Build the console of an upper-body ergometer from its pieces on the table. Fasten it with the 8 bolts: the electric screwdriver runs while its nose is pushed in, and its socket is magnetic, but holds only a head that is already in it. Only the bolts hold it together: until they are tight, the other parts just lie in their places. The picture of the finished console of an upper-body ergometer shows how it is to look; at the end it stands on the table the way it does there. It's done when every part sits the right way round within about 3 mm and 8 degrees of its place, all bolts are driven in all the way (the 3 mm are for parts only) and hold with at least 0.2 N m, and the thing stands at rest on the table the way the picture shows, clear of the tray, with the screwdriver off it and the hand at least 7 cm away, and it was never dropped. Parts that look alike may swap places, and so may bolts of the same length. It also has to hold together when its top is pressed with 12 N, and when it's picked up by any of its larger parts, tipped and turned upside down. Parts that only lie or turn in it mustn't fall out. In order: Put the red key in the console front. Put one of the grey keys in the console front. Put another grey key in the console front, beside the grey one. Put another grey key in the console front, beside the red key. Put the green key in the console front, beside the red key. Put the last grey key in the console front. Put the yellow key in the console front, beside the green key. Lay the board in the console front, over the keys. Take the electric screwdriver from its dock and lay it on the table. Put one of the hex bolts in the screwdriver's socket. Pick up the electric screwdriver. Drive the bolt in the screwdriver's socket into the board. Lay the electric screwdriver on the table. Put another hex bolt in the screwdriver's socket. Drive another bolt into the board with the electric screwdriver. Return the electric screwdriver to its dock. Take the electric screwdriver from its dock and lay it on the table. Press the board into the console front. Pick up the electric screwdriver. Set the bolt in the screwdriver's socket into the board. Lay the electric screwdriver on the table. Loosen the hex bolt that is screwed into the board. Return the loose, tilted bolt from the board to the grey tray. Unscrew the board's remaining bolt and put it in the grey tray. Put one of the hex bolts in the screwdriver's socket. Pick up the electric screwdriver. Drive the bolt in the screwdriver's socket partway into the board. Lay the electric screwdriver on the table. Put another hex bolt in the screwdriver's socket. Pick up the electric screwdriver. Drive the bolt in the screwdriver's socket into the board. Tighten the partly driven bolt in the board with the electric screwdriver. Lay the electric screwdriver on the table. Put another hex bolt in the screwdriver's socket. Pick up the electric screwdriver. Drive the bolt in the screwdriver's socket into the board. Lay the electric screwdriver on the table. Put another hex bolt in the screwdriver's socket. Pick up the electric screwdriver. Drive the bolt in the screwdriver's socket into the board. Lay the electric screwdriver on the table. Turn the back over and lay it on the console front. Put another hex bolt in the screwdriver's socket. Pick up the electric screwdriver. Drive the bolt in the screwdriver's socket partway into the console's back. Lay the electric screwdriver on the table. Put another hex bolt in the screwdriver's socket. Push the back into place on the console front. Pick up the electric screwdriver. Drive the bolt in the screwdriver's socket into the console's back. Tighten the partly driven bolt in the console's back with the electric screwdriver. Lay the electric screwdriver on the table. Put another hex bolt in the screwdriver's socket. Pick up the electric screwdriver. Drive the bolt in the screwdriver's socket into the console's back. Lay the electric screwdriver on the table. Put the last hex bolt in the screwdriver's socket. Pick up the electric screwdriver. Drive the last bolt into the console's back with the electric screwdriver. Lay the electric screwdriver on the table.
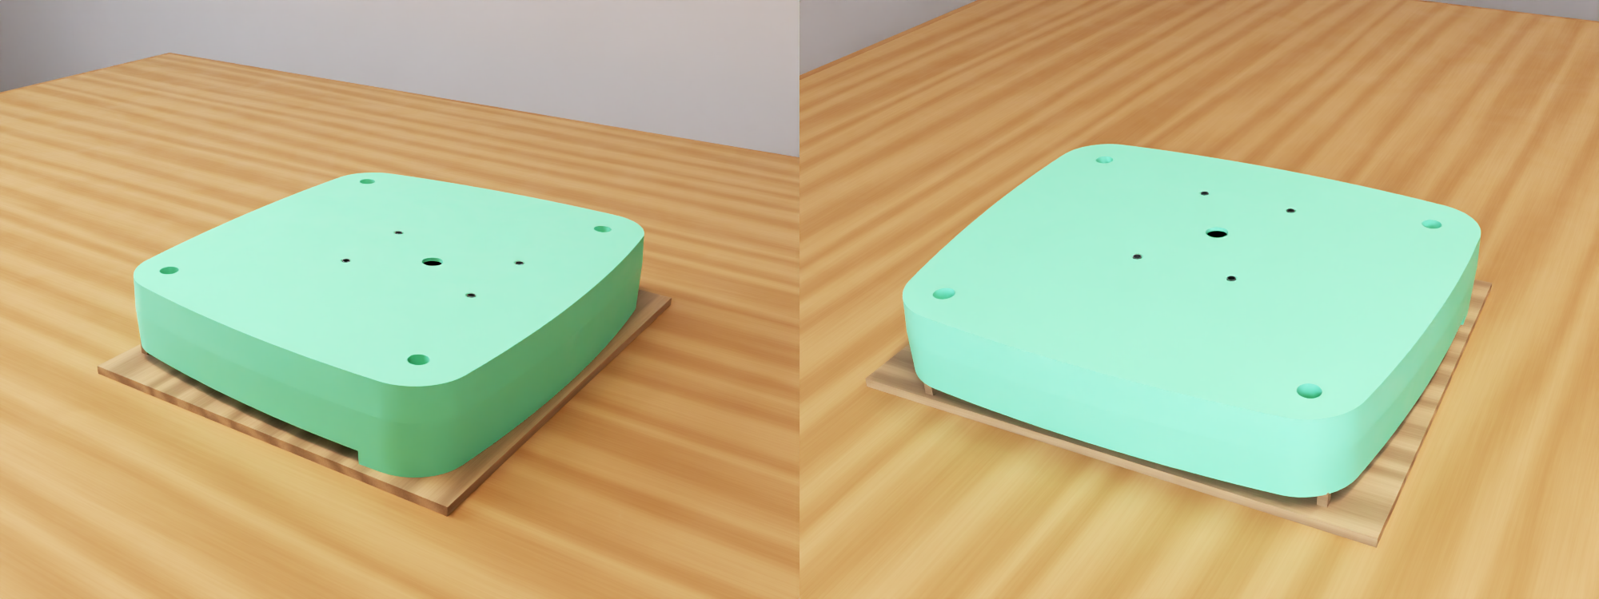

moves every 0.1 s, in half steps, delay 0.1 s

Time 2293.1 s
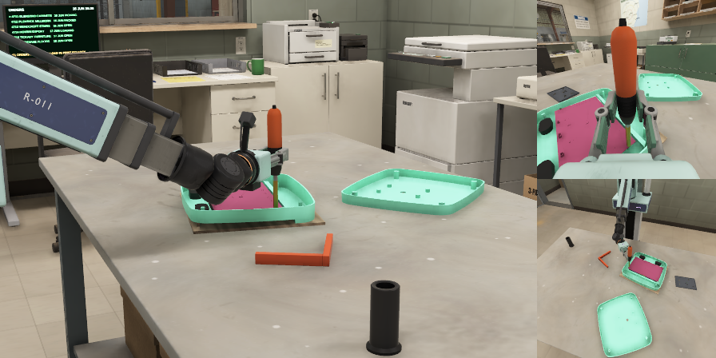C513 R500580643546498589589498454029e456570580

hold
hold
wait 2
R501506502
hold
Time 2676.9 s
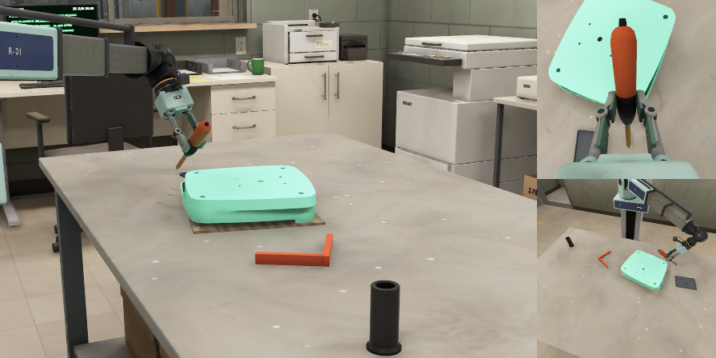C513 R458584693543576451419508441029e423537699

R619438518451484461500
R619440518451484463500
R618440521451482463500
R618438521451482461500
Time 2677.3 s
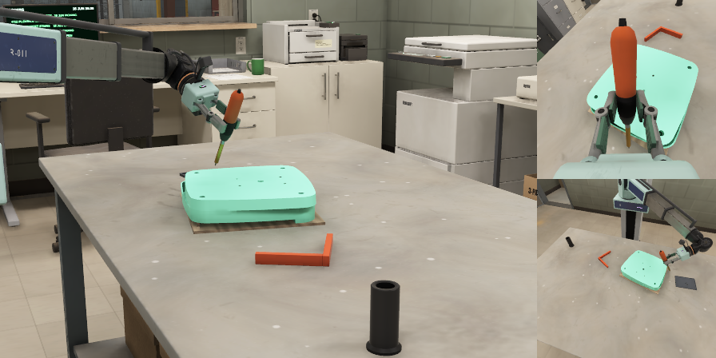C513 R479573696562548438427507432029e432541709

R617438519451482461500
R610444517454484464500
R589468514461488472500
R563496512472490479500
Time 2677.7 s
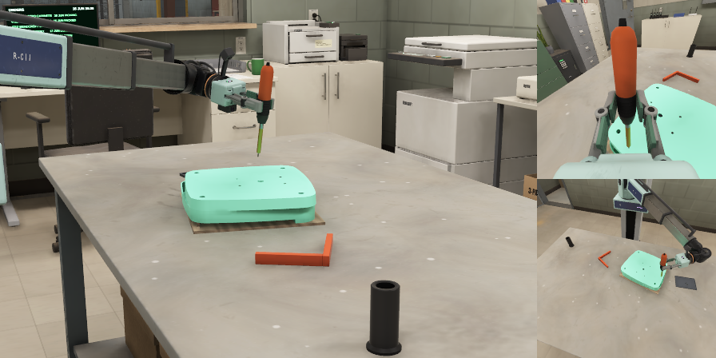C513 R499561699576515436435502424029e443549714

R536520510
R517532506493496494500
R506524504497498497500
R501512502
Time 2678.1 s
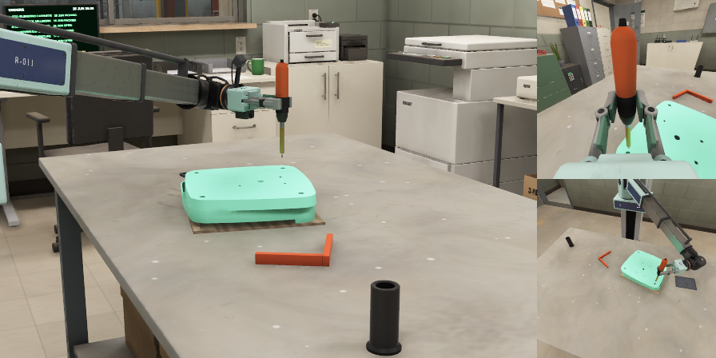C513 R508563701579500439439498421029e450558715

hold
hold
hold
hold
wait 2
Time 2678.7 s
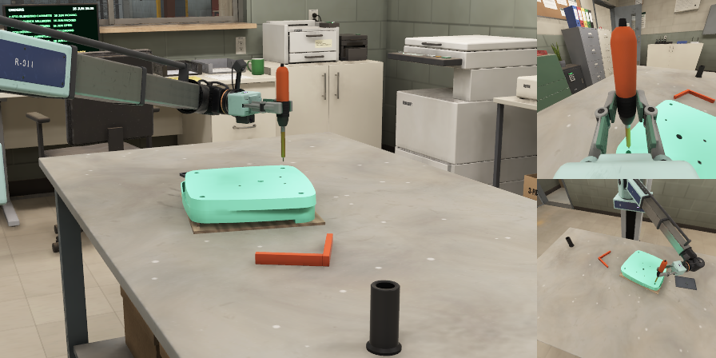C513 R508564701579499439439498421029e450560715

hold
hold
hold
hold
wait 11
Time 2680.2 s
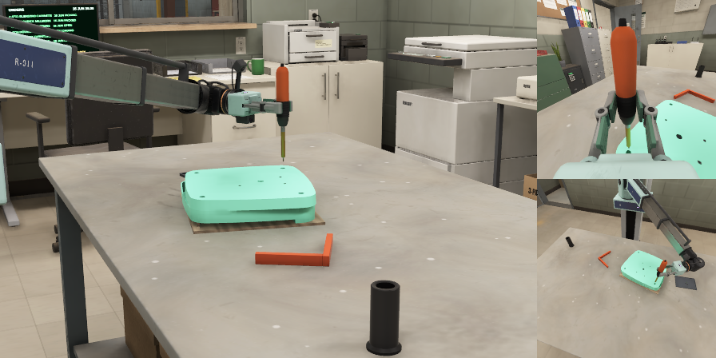C513 R508564701579499439439498421029e450560715

hold
hold
hold
hold
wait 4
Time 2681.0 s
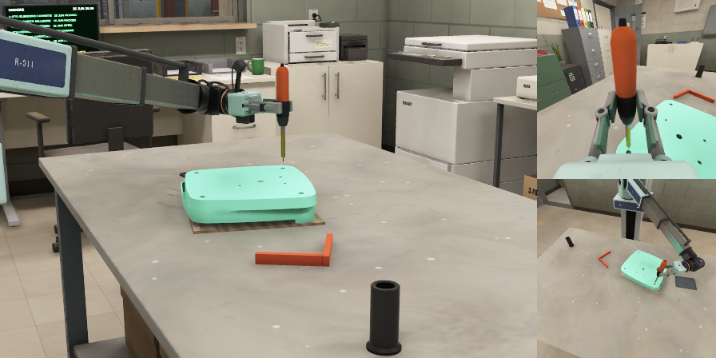C513 R508564701579499439439498421029e450560715

hold
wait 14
R500500500
R500504500
R499508503
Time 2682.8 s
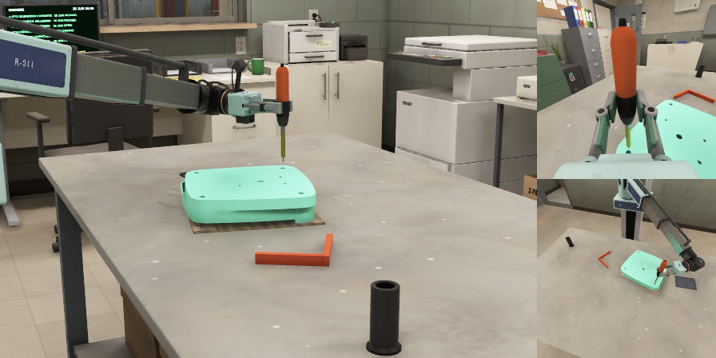C513 R508564701579499439439498421029e450560715

R499512503
R498514501
R498514501
R500512500
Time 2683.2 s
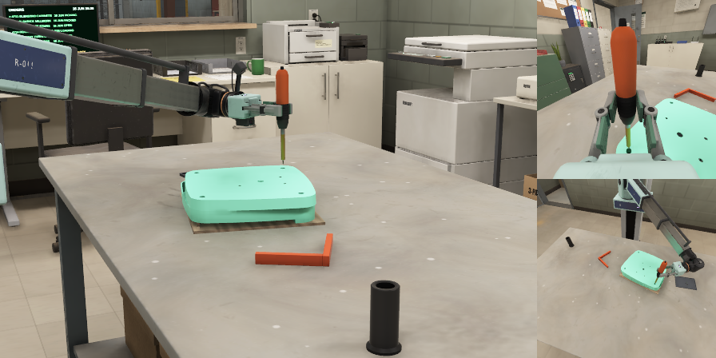C513 R508566702579499439439498421029e449562716

R501512502
R501512502
R498512501
R498512501
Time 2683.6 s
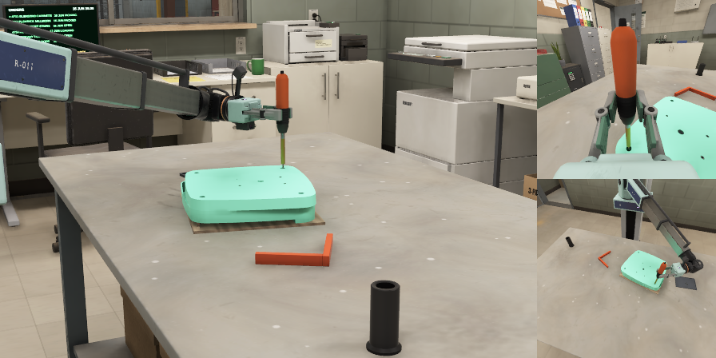C513 R508569702579499439439498421029e449564716

R497512499
R497512499
R499512498
R499512498
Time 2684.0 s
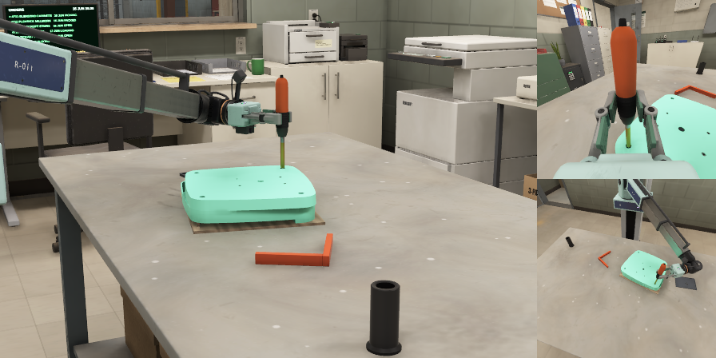C513 R507571702579499439439498421029e449566716

R500510500
R500508500
R500506500
R500504500
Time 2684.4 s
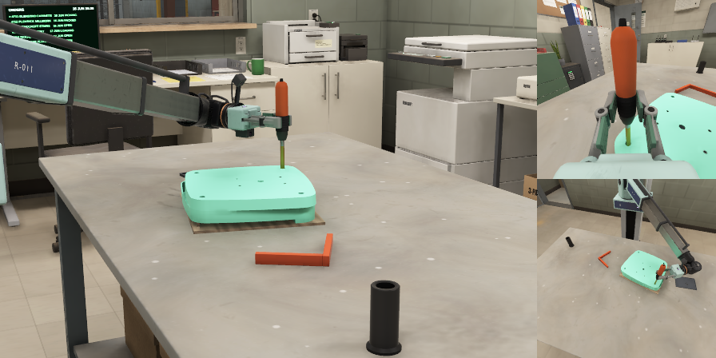C513 R507573702579499439439498421029e449568716

hold
hold
hold
hold
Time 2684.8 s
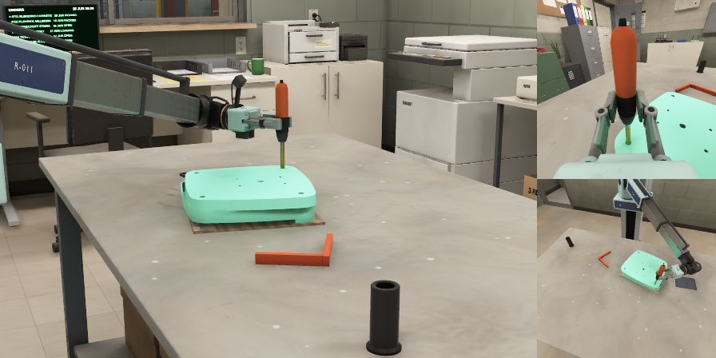C513 R507574702579499439439498421029e449569716

hold
hold
R498500501
R496498501
R494498502
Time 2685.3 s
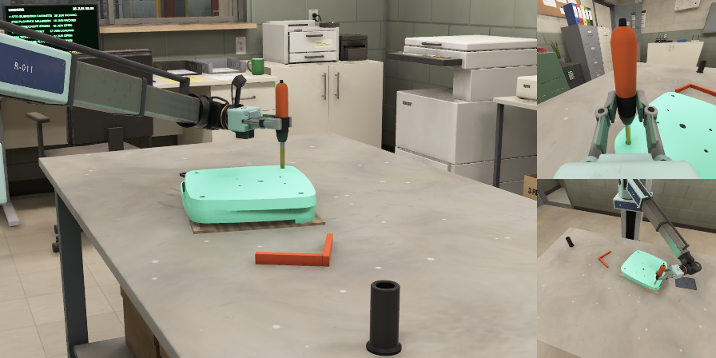C513 R507574702579499439439498421029e449569716

R493498505
R493500505
R493500505
R491500506
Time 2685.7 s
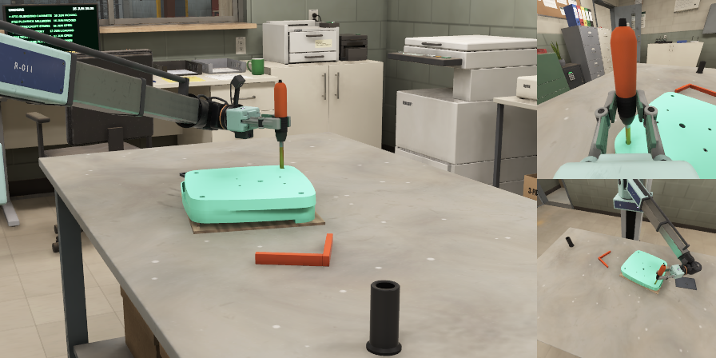C513 R507574703579498439439498421029e449569716

R490500506501500504500
R490500506
R488500507
R488500507
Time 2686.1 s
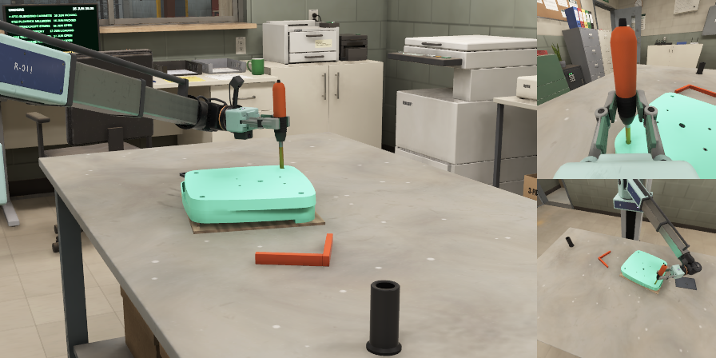C513 R506574703579497439439498421029e448570717

R488500507
R488500507
hold
hold
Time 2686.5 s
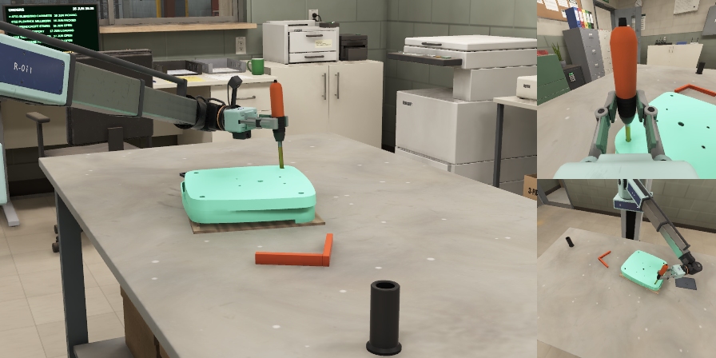C513 R505574703579496439439499421029e447570717

hold
hold
hold
hold
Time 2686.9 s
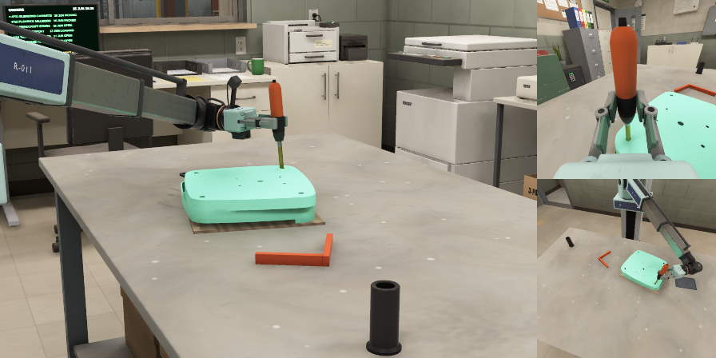C513 R505574704579497439439499421029e447570717

hold
hold
hold
hold
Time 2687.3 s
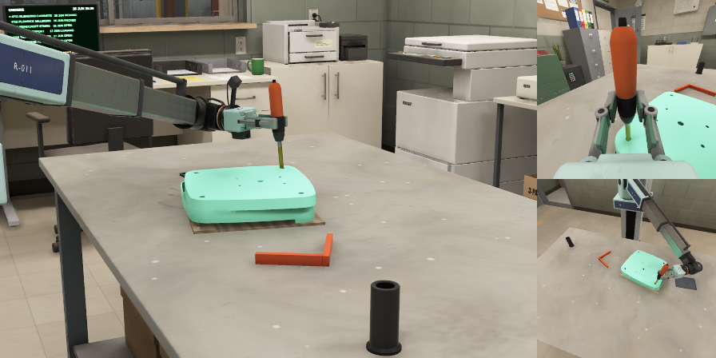C513 R505574704579497439439499421029e447570717

hold
hold
hold
hold
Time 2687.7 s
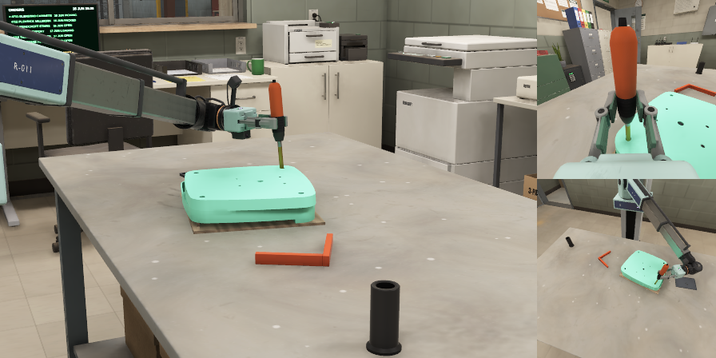C513 R505574704579497439439499421029e447570717

hold
hold
hold
hold
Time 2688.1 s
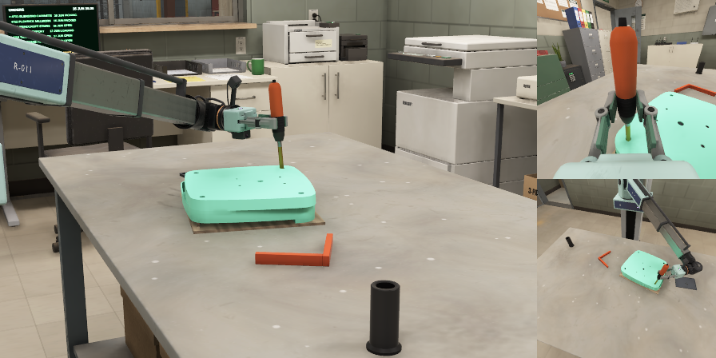C513 R505574704579497439439499421029e447570717

hold
hold
hold
hold
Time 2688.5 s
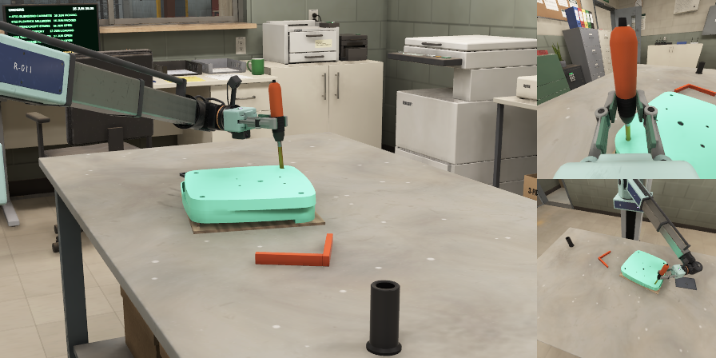C513 R505574704579497439439499421029e447570717

hold
hold
hold
hold
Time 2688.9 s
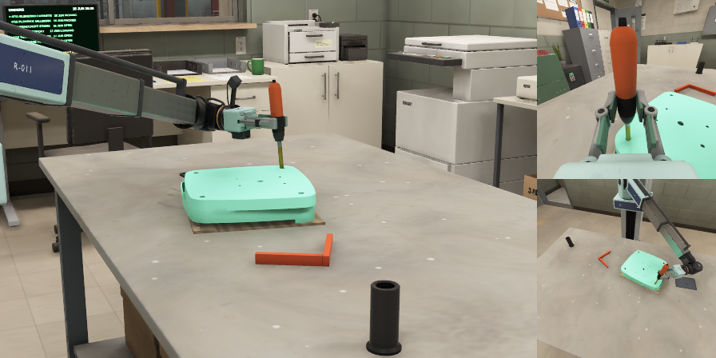C513 R505574704579497439439499421029e447570717

hold
hold
hold
hold
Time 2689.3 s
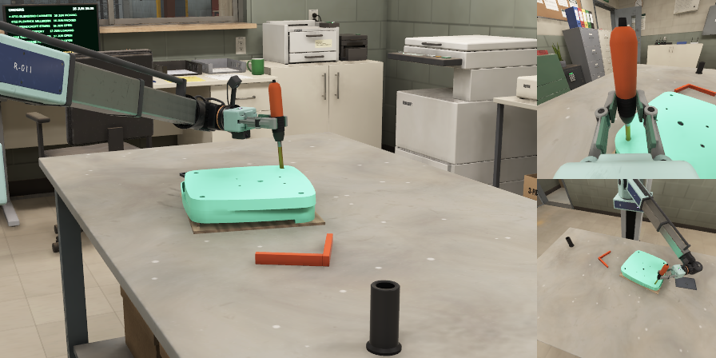C513 R505574704579497439439499421029e447570717

hold
hold
hold
hold
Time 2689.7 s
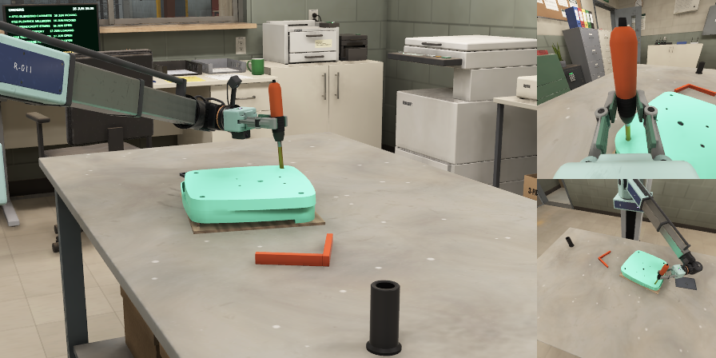C513 R505574704579497439439498421029e447570717

hold
hold
hold
hold
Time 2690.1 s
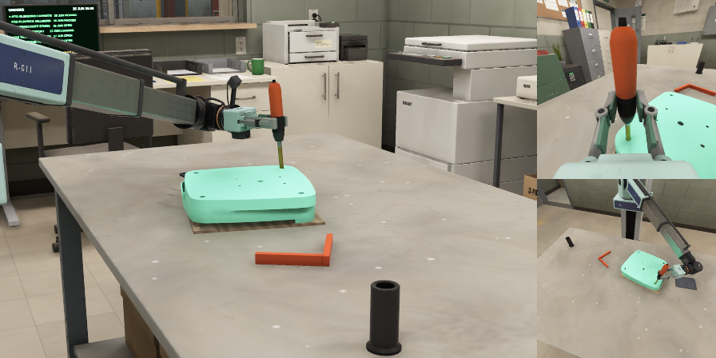C513 R505574704579497439439498421029e447570717

hold
hold
hold
hold
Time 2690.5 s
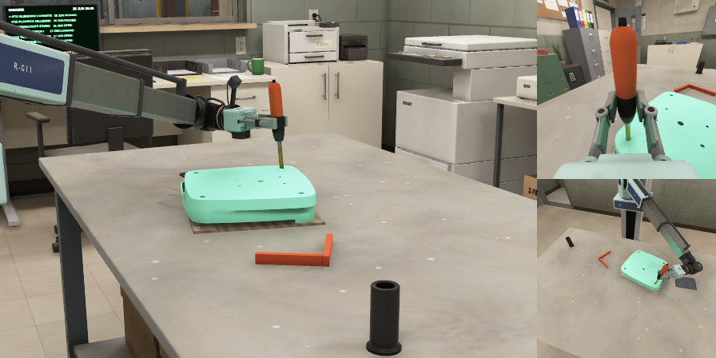C513 R505574704579497439439498421029e447570717

hold
hold
hold
hold
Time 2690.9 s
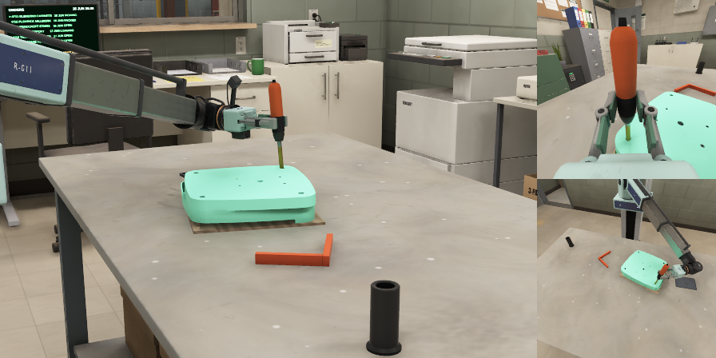C513 R505574704579497439439498421029e447570717

hold
hold
hold
hold
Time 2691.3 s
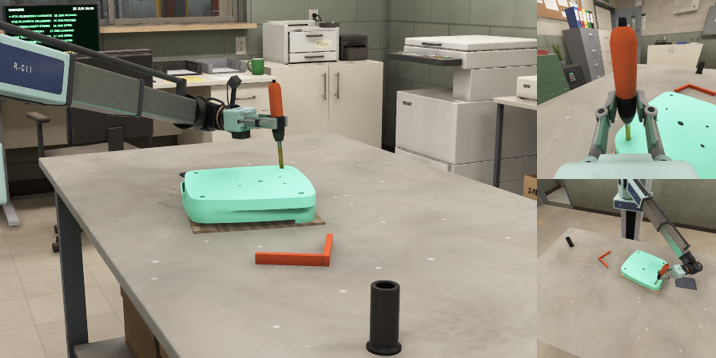C513 R505574704579497439439498421029e447570717

R494500502
R496500501
R498500501
hold
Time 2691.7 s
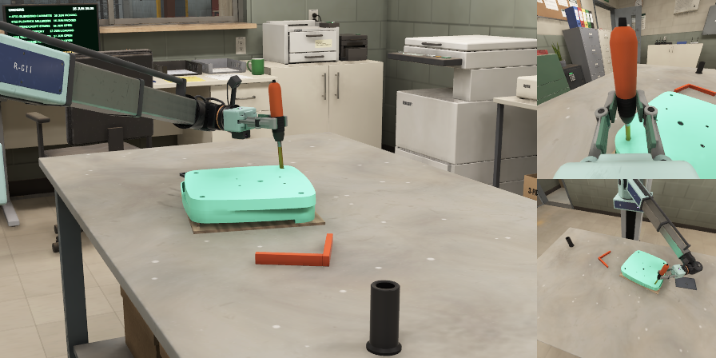C513 R505574704579497439439498421029e447569717

hold
hold
hold
hold
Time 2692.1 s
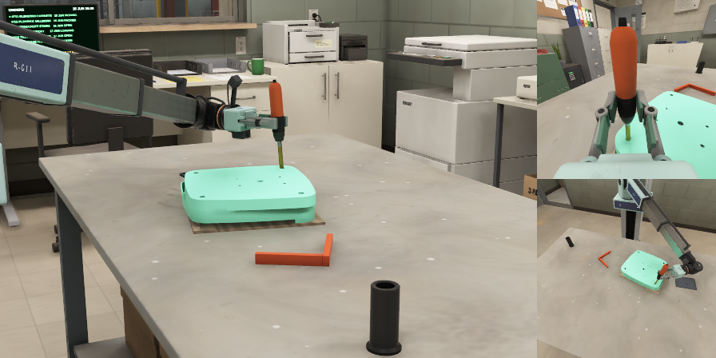C513 R505574704579498439439498421029e447569717

hold
hold
hold
hold
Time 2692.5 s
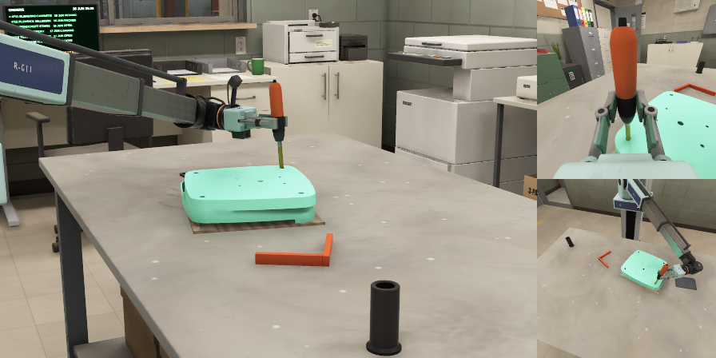C513 R505574704579498439439498421029e447569717

hold
hold
hold
hold
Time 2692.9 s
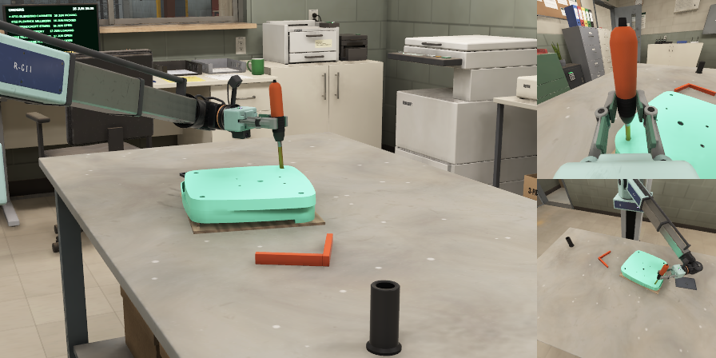C513 R505574704579498439439498421029e447569717

hold
hold
hold
hold
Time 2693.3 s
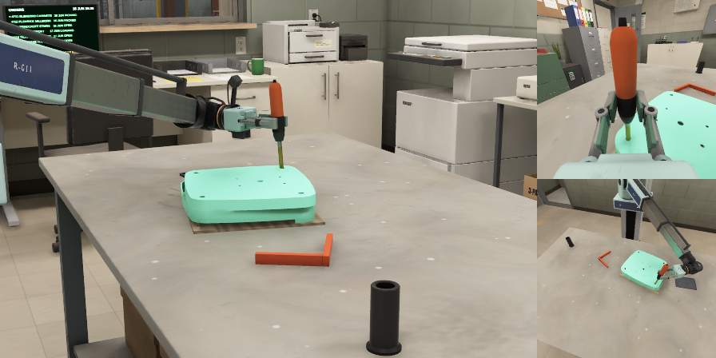C513 R505574704579498439439498421029e447569717

hold
hold
hold
hold
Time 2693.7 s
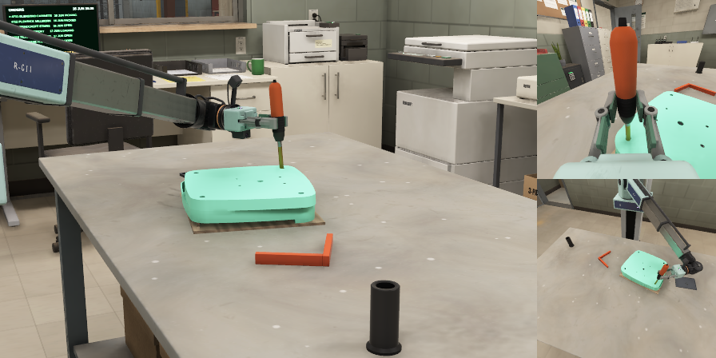C513 R505574704579498439439498421029e447569717

hold
hold
hold
hold
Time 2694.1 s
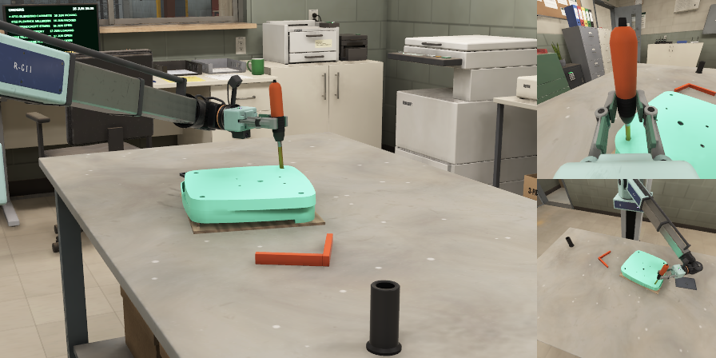C513 R505574704579498439439498421029e447569717

hold
hold
hold
hold
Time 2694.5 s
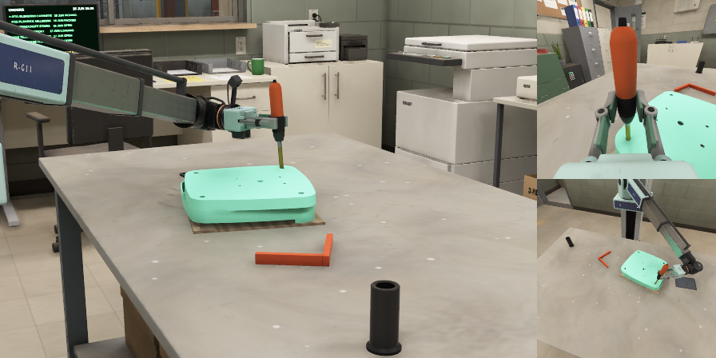C513 R505574704579498439439498421029e447569717

hold
hold
hold
hold
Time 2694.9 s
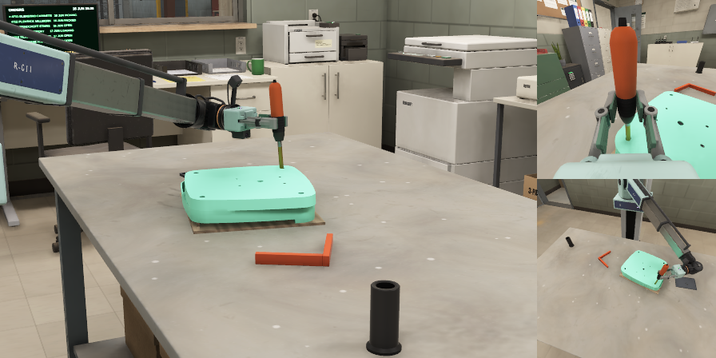C513 R505574704579498439439498421029e447569717

hold
hold
hold
hold
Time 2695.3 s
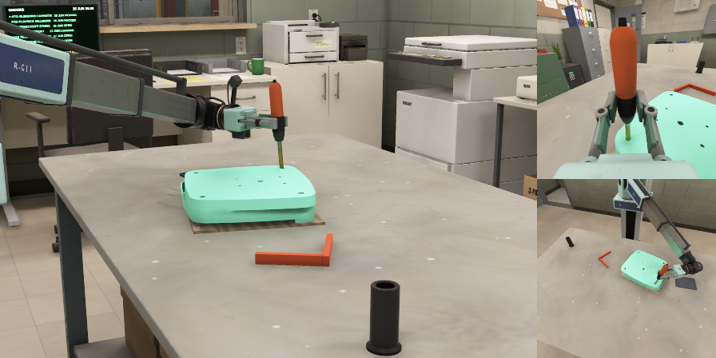C513 R505574704579498439439498421029e447569717

hold
hold
hold
hold
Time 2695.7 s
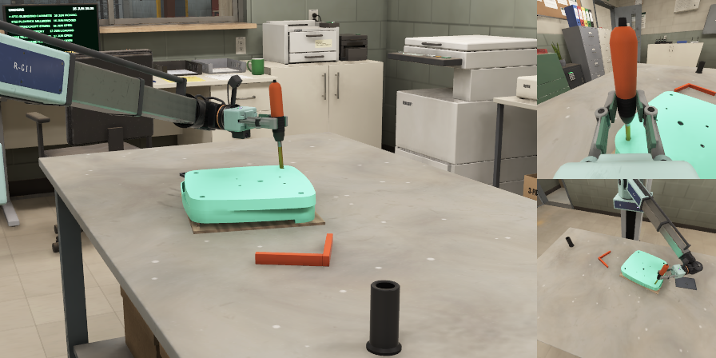C513 R505574704579498439439498421029e447569717

hold
hold
hold
hold
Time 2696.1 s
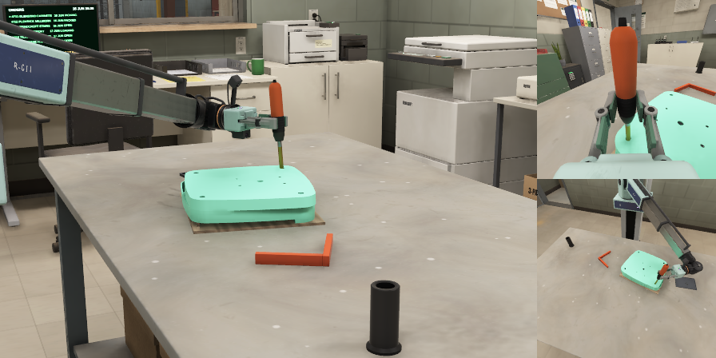C513 R505574704579498439439498421029e447569717

hold
hold
hold
hold
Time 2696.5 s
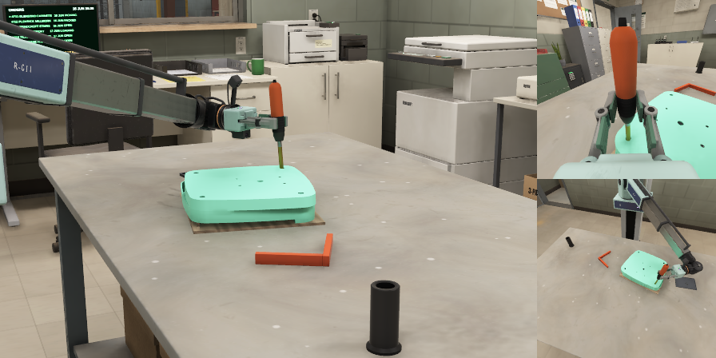C513 R505574704579498439439498421029e447569717

hold
hold
hold
hold
